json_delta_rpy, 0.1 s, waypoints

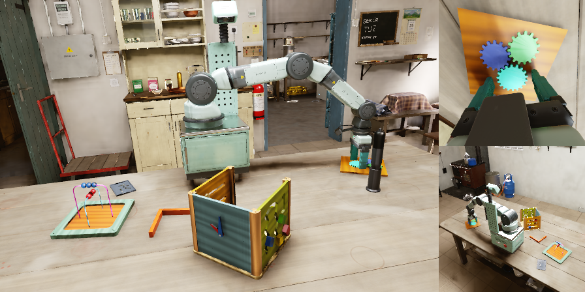R 76 598 28, 0 0 -100, 98 -20 0, 82. Camera 1130 -139 536, -94 14 -33, 16 98 -6

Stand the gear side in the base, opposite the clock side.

{"arm": {"position": {"x": -0.1, "y": -0.1, "z": 0.0}, "rotation": {"roll": -0.2, "pitch": -0.5, "yaw": 0.0}, "grip": 0.45}}
